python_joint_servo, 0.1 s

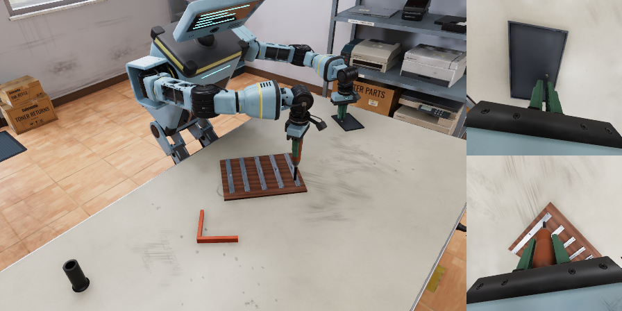R joints 127 9 -96 55 97 -89 32, 640 -73 149, 0 0 -100, 25 -97 0, 31. L joints 93 58 -64 81 75 -89 160, 553 449 28, 0 0 -100, -63 -78 0, 8. Torso joints 355. Base. Camera 1162 -928 851, -57 58 -59, 74 67 -5
right.servo_j([2.209, 0.152, -1.671, 0.962, 1.695, -1.560, 0.551])
right.gripper.move(0.031)
left.servo_j([1.622, 1.020, -1.114, 1.410, 1.317, -1.561, 2.794])
left.gripper.move(0.008)
torso.move(0.355)
base.move(0.000, 0.000, 0.000)

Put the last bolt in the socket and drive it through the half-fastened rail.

right.servo_j([2.199, 0.150, -1.673, 0.954, 1.696, -1.557, 0.545])
right.gripper.move(0.000)
left.servo_j([1.616, 1.007, -1.106, 1.401, 1.313, -1.561, 2.874])
left.gripper.move(0.009)
